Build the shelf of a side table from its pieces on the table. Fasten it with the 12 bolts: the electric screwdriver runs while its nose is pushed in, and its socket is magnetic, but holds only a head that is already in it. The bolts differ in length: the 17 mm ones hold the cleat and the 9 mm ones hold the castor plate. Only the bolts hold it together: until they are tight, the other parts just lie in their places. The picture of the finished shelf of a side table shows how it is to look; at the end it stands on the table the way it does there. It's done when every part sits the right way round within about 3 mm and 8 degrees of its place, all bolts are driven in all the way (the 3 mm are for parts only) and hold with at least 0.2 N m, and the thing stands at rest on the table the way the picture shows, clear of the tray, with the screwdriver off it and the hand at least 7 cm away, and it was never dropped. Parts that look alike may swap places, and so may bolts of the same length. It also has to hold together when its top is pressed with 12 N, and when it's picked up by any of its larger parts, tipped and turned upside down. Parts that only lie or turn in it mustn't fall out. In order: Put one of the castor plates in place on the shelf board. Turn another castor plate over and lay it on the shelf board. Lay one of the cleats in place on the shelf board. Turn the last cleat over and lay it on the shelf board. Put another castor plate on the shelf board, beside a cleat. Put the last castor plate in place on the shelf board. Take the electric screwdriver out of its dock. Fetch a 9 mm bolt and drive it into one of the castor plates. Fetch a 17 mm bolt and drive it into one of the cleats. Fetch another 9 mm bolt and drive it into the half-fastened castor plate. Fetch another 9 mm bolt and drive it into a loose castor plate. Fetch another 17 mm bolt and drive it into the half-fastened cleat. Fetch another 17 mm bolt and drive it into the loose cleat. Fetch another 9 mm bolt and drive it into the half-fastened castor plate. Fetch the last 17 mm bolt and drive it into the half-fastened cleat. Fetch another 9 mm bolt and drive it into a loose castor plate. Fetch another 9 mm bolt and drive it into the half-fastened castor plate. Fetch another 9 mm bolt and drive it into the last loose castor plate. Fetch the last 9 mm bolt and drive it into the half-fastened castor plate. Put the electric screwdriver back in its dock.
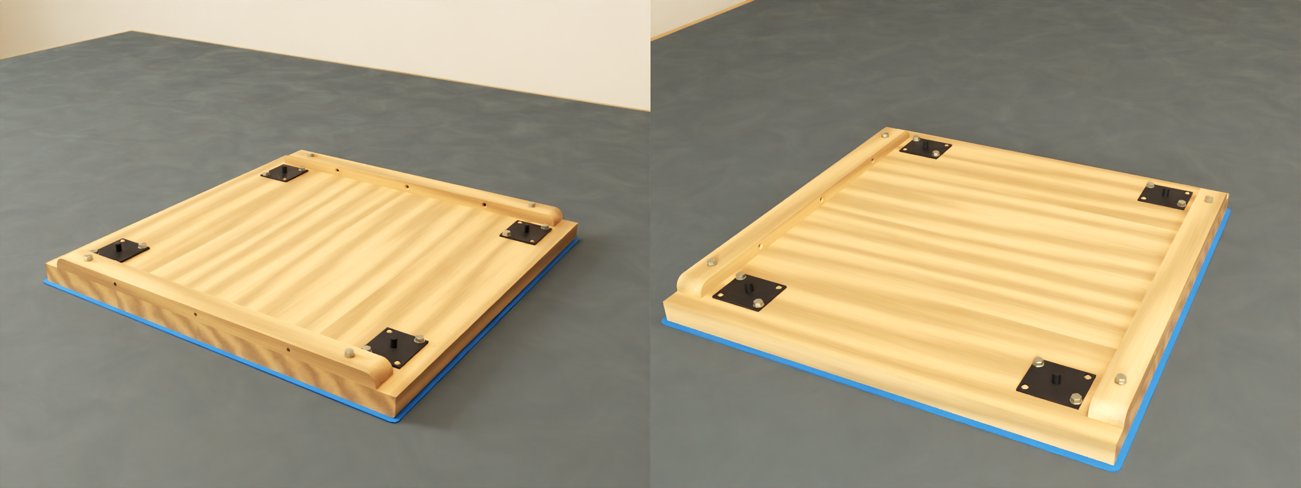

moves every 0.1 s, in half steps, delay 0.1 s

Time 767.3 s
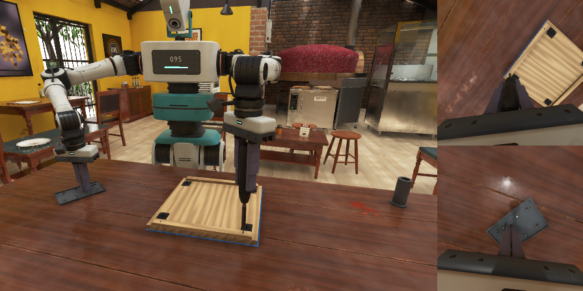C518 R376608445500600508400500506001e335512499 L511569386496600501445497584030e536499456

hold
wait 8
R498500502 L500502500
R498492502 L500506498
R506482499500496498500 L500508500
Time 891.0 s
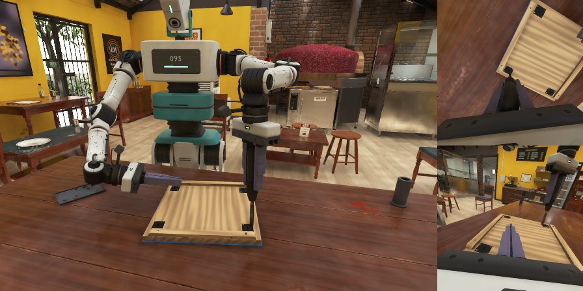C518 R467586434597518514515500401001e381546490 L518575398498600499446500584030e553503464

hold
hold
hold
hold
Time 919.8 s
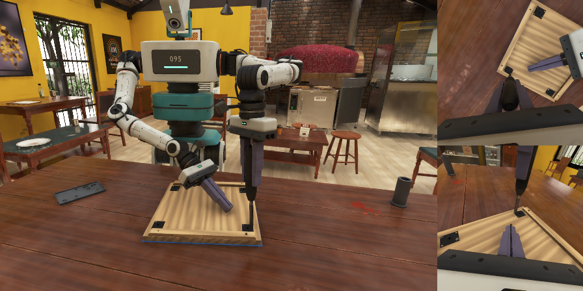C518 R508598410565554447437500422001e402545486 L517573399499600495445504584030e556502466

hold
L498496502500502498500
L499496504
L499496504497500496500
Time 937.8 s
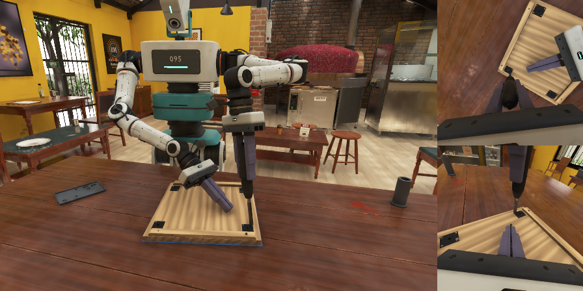C518 R508598410565554447437500422001e402545486 L514573404507598480447520582030e562502470

hold
hold
hold
hold
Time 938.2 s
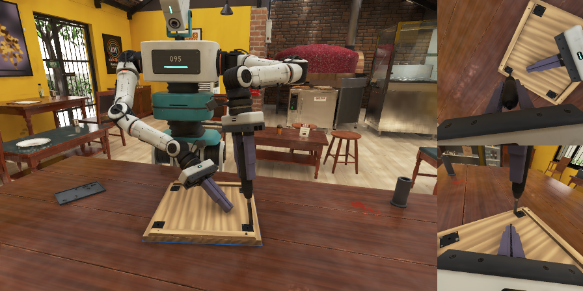C518 R508598410565554447437499422001e402545486 L514573404507598480447520582030e562502470

hold
hold
hold
hold
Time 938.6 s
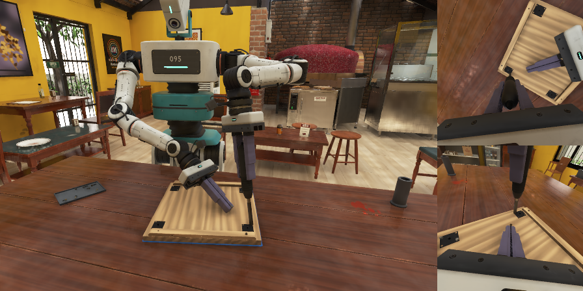C518 R508598410565554447437500422001e402545486 L514572404507598480447520582030e562502470

hold
hold
hold
hold
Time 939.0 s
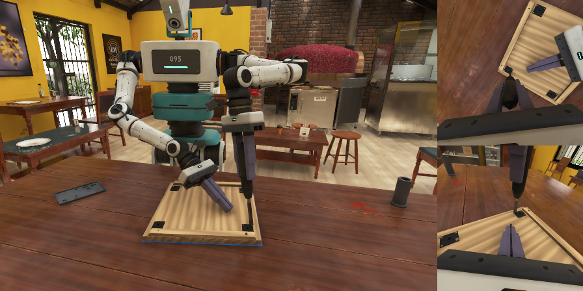C518 R508598410565554447437500422001e402545486 L514572404507598480447520582029e562502470

hold
hold
hold
hold
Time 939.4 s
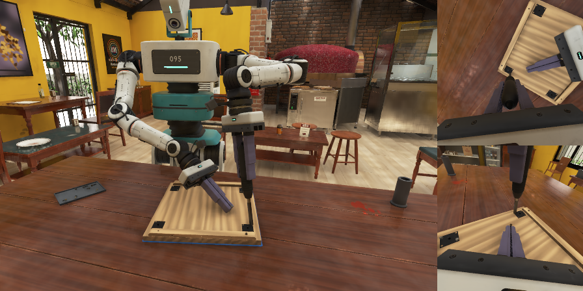C518 R508598410565554447437500422001e402545486 L514572404507598480447520582030e562502470

L502496500
L502496502498500500500
hold
L502496502498500498500
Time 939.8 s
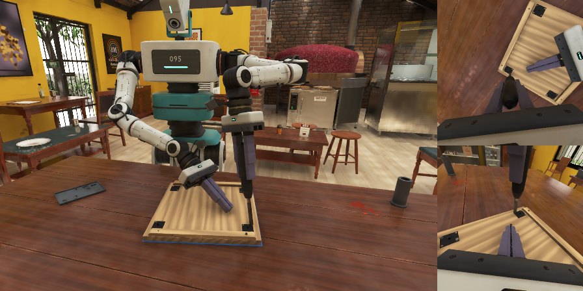C518 R508598410565554447437499422001e402545486 L514573404507598479447521582030e563502470

L500496502
L500496502498500498500
L501496504497500496500
L501496504
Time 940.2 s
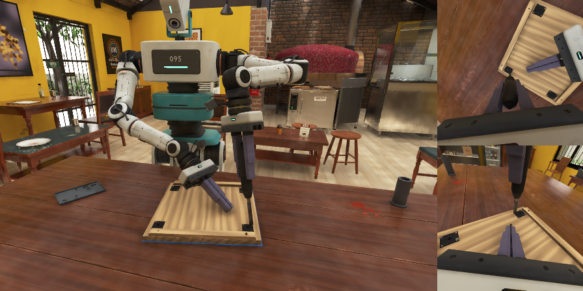C518 R508598410565554447437500422001e402545486 L514573405507597478447522582030e563502470

L499494504497500496500
L499494504
L499494504497500496500
L497494507
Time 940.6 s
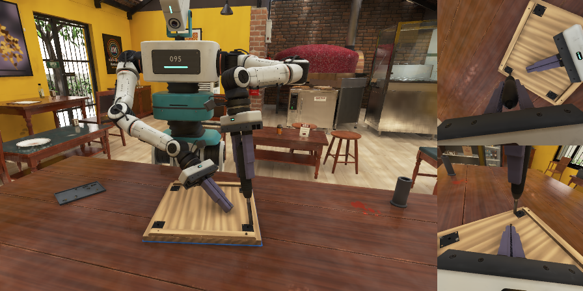C518 R508598410565554447437500422001e402545486 L514573405508597477447524581030e563502471

L497494507497500496500
L499494506498500498500
L497494509
L496492509497502496500
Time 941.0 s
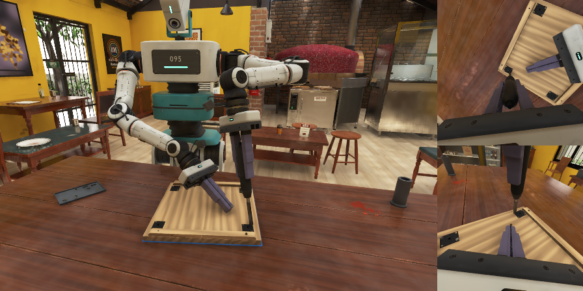C518 R508598410565554447437500422001e402545486 L514573406508597476447525581030e564502471

L494494509495502495500
L494492509
hold
R500500500500500500500 L498498500498500498500
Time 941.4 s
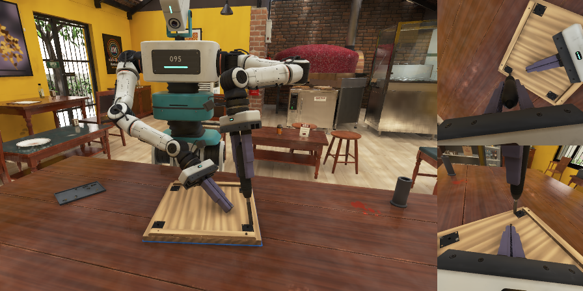C518 R508598410565554447437500422001e402545486 L514573406509596475447526580030e564502471

L498496500497500496500
L498496502
hold
hold
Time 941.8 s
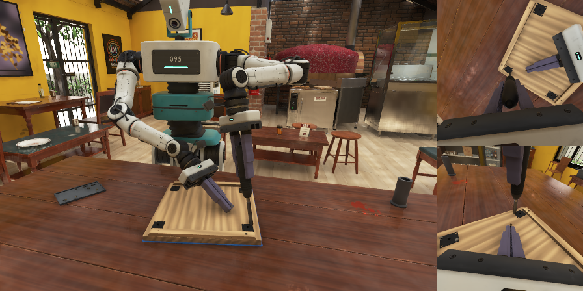C518 R508598410565554447437500422001e402545486 L514573406509597476446525580030e563502471

hold
hold
hold
hold
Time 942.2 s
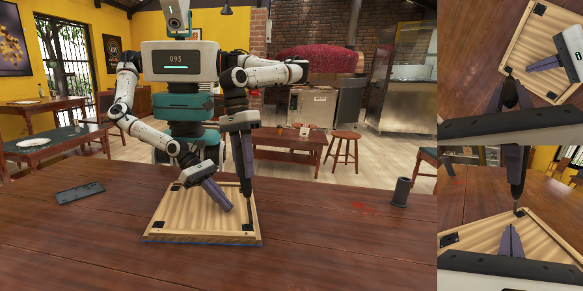C518 R508598410565554447437500422001e402545486 L514572406509597476446525580030e563502471

hold
hold
hold
hold
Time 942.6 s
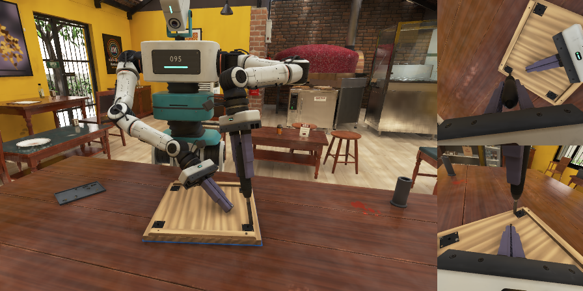C518 R508598410565554447437500422001e402545486 L514573406510597476446526580030e563502471

hold
hold
hold
hold
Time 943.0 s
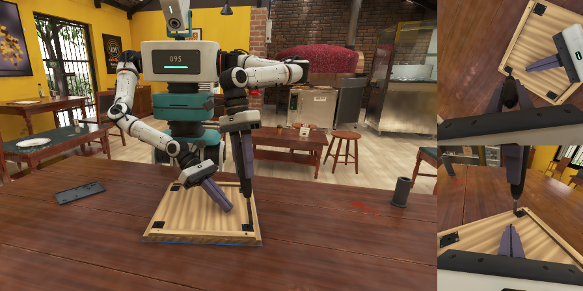C518 R508598410565554447437500422001e402545486 L514573406509597476446525581030e563502471

L500496502496502499500
hold
hold
hold
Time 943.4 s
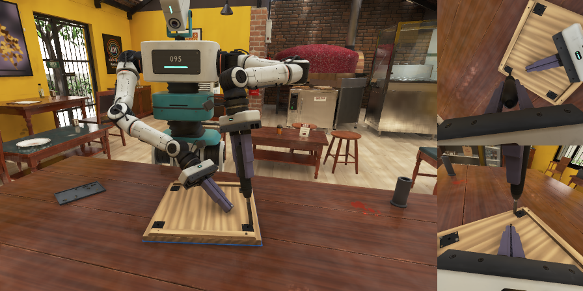C518 R508598410565554447437500422001e401545486 L514572406509597476447525581030e563502471

hold
hold
hold
hold
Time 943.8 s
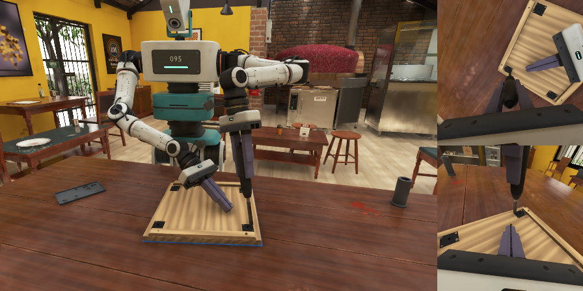C518 R508598410565554447437500422001e401545486 L514573406509597476447525581030e563502471

hold
hold
hold
hold
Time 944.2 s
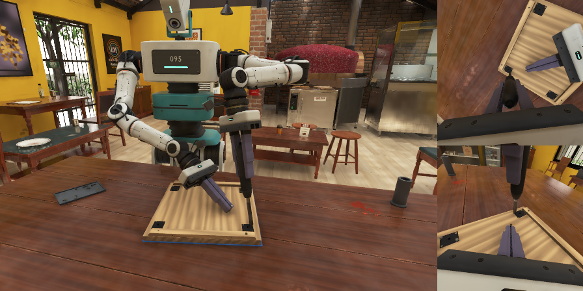C518 R508598410565554447437500422001e401545486 L514573406509597476447525581030e563502471

hold
hold
hold
hold
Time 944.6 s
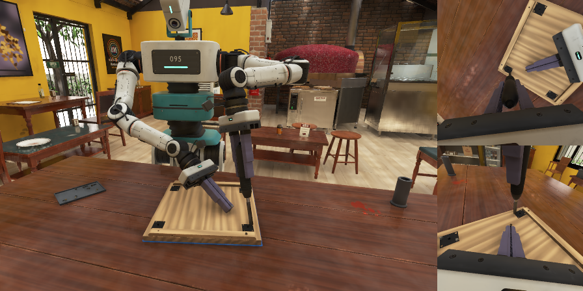C518 R508598410565554447437500422001e401545486 L514573406510597476447525581030e563502470

L498498502
hold
hold
hold
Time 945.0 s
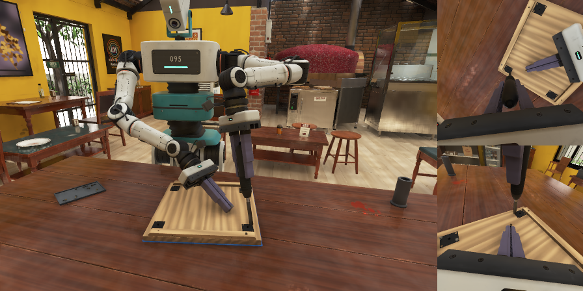C518 R508598410565554447437500422001e402545486 L514572406509597476447525581030e563502470

hold
hold
hold
hold
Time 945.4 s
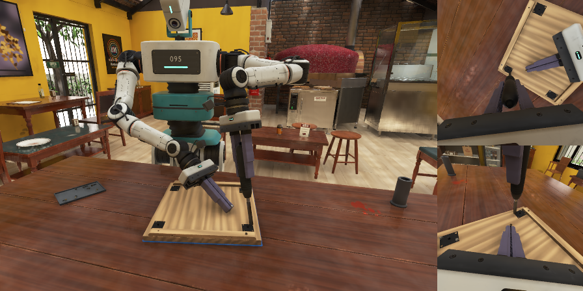C518 R508598410565554447437500422001e402545486 L514572406509597476447525581030e563502471

hold
hold
hold
hold
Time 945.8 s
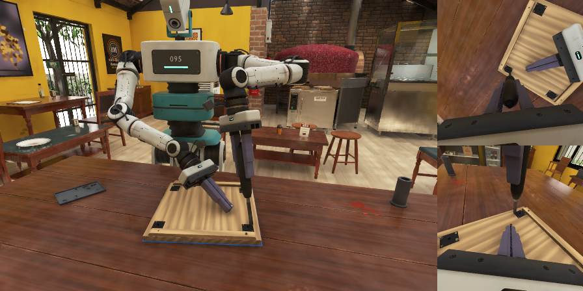C518 R508598410565554447437500422001e401545486 L514572406510597476447525581030e563502471

L500496500
L500494500
L500494498
L499494496496500499500
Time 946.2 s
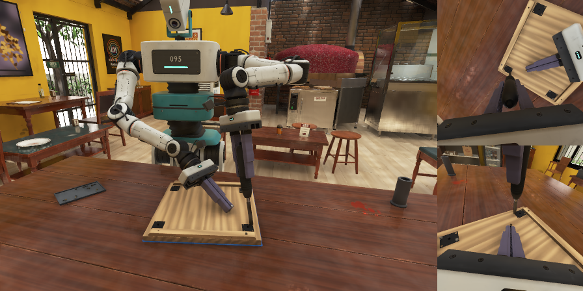C518 R508598410565554447437500422001e401545486 L514572406509597477447524581030e563502471

L501494496496502501500
L503494493496502501500
L503494493498500502500
L503494493498500502500
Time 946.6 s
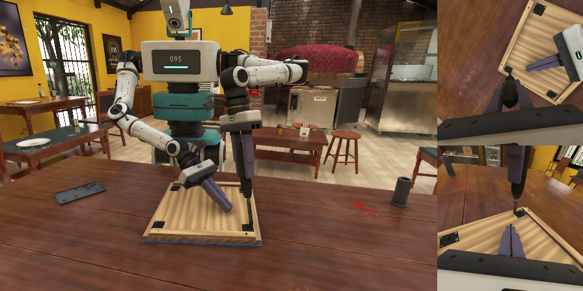C518 R508598410565554447437500422001e402545486 L514572405509597478447523582030e563501470

L505494493498502502500
L503494493498500500500
L503494493498500502500
L504494491500500502500
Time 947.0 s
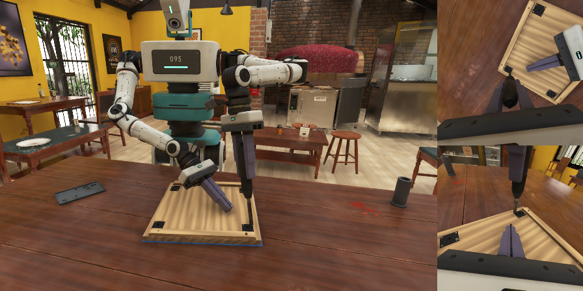C518 R508598410565554447437500422001e402545486 L514572404507598480447521582030e562501470

L503494491500500502500
L505494493500500502500
L505496493500500502500
L505496493500500502500
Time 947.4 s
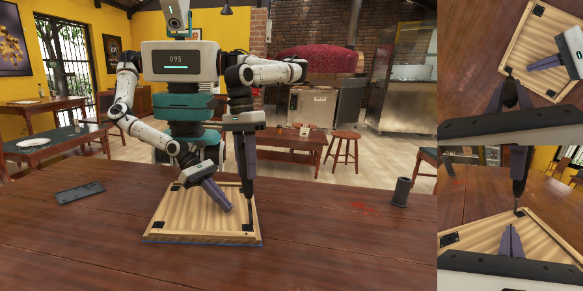C518 R508598410565554447437500422001e401545486 L515572403506598483447517583030e561501469

L505496493500500502500
L503496493500500502500
L503498491500500500500
L501498494500500500500
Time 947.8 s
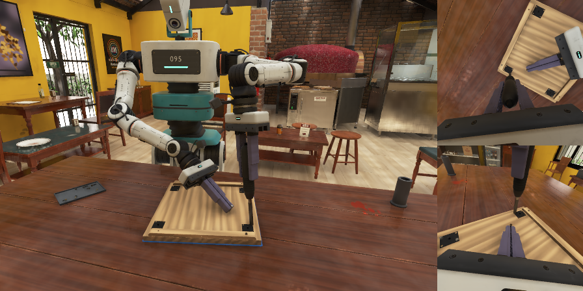C518 R508598410565554447437500422001e402545486 L516571402503599486446513583030e561501469

L501498496500500500500
L502498498
L504496497498502500500
L504496497498500502500
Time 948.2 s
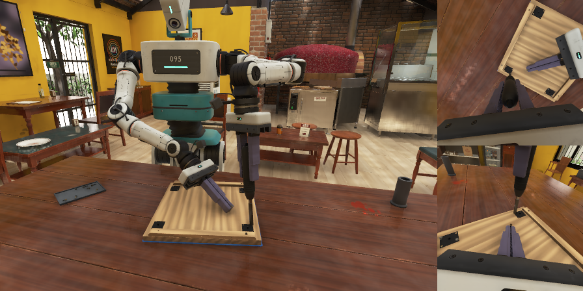C518 R508598410565554447437500422001e402545486 L516571401502599490446510584030e559501467

L502496498498500500500
L504496497500500498500
L504496497500500500500
L504496497500500502500
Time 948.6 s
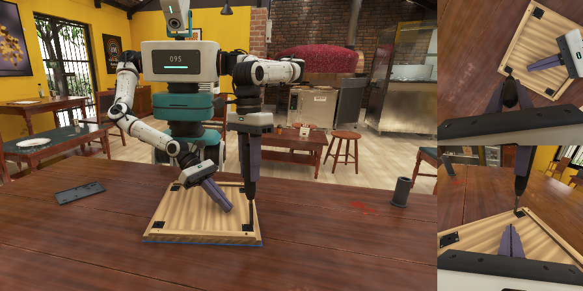C518 R508598410565554447437500422001e402545486 L516571400501600492446508584030e558501467

L504496497
L503496495502500502500
L503498495
L503498495502500502500
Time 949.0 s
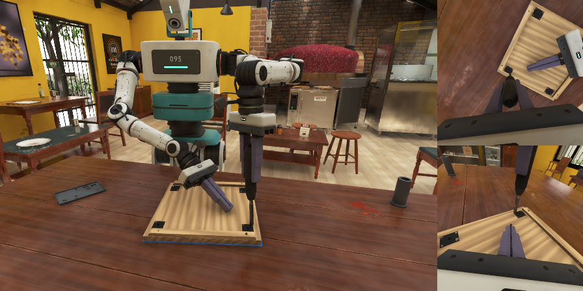C518 R508598410565554447437500422001e401545486 L517570399500600494446505584030e557501466

L503498495
L503498495502500502500
L503498495
L503500495502500500500
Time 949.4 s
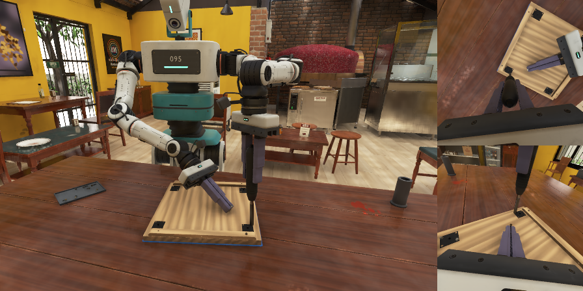C518 R508598410565554447437500422001e402545486 L517570399498600497446502584030e556501465

L505498495502500502500
L505498495502500502500
hold
hold
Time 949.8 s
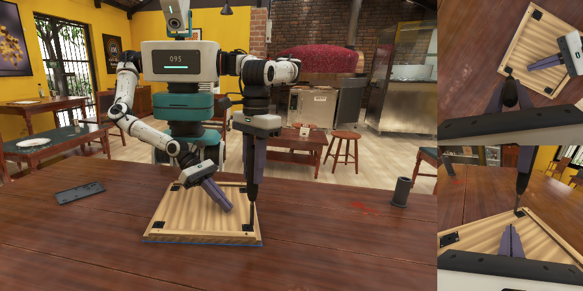C518 R508598410565554447437500422001e402545486 L518570398497600499446499584030e554501464

hold
hold
hold
hold
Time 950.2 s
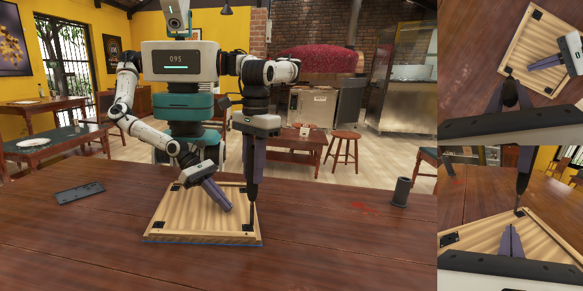C518 R508598410565554447437500422001e402545486 L518570398497600499446499584030e554501464

hold
hold
hold
hold
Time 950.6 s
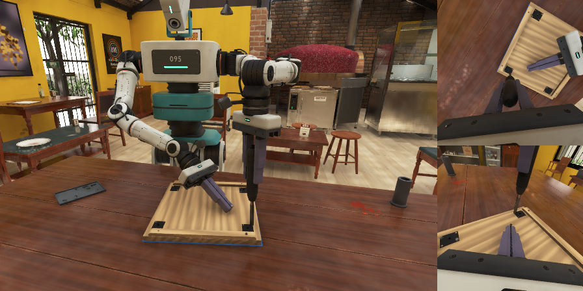C518 R508598410565554447437500422001e402545486 L518570398497600499446499584030e554501464

hold
hold
hold
hold
